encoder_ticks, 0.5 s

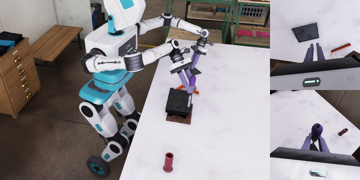R joints 112 10 -101 92 -112 95 -73, 577 -66 1016, 63 -31 -71, -44 -90 0, 29. L joints 84 71 -92 74 -71 91 52, 424 455 826, -16 -32 -94, 79 -61 8, 14. Torso joints 298. Base. Camera 853 -1211 1883, -38 70 -61, 88 48 0
3319,2158,896,3100,775,3133,1213,29,3004,2861,1001,2886,1244,3079,2642,14,298,0,0,2048

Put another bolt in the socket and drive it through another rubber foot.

3320,2160,896,3102,775,3134,1213,0,2968,2857,983,2866,1224,3051,2672,14,298,0,0,2048
